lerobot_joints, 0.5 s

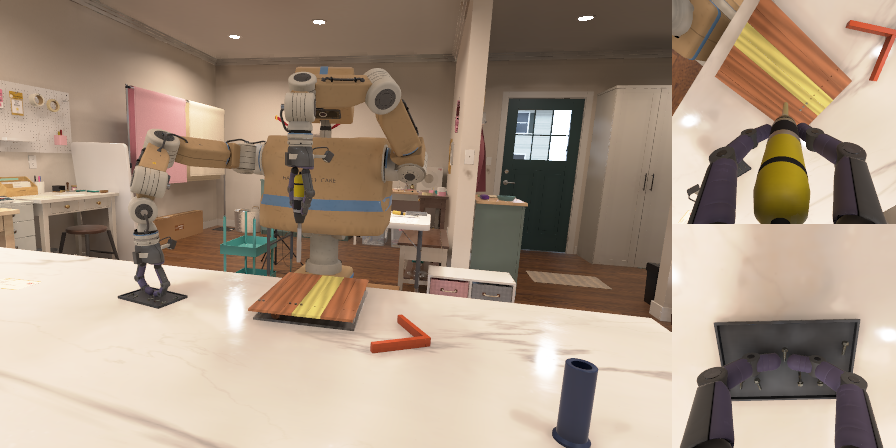R joints 101 34 -125 76 -65 18 58, 435 -346 3, -10 3 -99, 25 97 0, 6, tips 0 -12 130, 0 11 131. L joints 137 -11 -119 70 -71 55 33, 398 43 260, -4 1 -100, 71 71 -2, 25, tips 0 21 145, 0 -20 146. Torso joints 419. Base. Camera 1320 360 378, -96 -24 -16, -24 97 4
{"right_j1.pos": 101.1, "right_j2.pos": 33.5, "right_j3.pos": -125.3, "right_j4.pos": 76.4, "right_j5.pos": -64.7, "right_j6.pos": 18.5, "right_j7.pos": 58.1, "right_grip.pos": 5, "right_thumb_x.pos": 0.0, "right_thumb_y.pos": -11.6, "right_thumb_z.pos": 130.4, "right_index_x.pos": 0.0, "right_index_y.pos": 11.3, "right_index_z.pos": 130.8, "left_j1.pos": 136.7, "left_j2.pos": -11.0, "left_j3.pos": -119.1, "left_j4.pos": 70.2, "left_j5.pos": -71.2, "left_j6.pos": 54.9, "left_j7.pos": 33.3, "left_grip.pos": 19, "left_thumb_x.pos": 0.0, "left_thumb_y.pos": 21.3, "left_thumb_z.pos": 145.3, "left_index_x.pos": 0.0, "left_index_y.pos": -19.9, "left_index_z.pos": 146.1, "t1.pos": 419.2, "forward.pos": 0.0, "left.pos": 0.0, "turn_left.pos": 0.0}

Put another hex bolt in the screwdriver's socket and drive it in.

{"right_j1.pos": 100.4, "right_j2.pos": 33.3, "right_j3.pos": -125.4, "right_j4.pos": 75.9, "right_j5.pos": -64.2, "right_j6.pos": 18.2, "right_j7.pos": 57.9, "right_grip.pos": 0, "right_thumb_x.pos": 0.0, "right_thumb_y.pos": -8.3, "right_thumb_z.pos": 127.9, "right_index_x.pos": 0.0, "right_index_y.pos": 6.1, "right_index_z.pos": 127.6, "left_j1.pos": 136.8, "left_j2.pos": -11.1, "left_j3.pos": -119.2, "left_j4.pos": 70.0, "left_j5.pos": -71.2, "left_j6.pos": 55.2, "left_j7.pos": 33.1, "left_grip.pos": 8, "left_thumb_x.pos": 0.0, "left_thumb_y.pos": -1.3, "left_thumb_z.pos": 135.5, "left_index_x.pos": 0.0, "left_index_y.pos": 13.4, "left_index_z.pos": 129.8, "t1.pos": 419.2, "forward.pos": 0.0, "left.pos": 0.0, "turn_left.pos": 0.0}
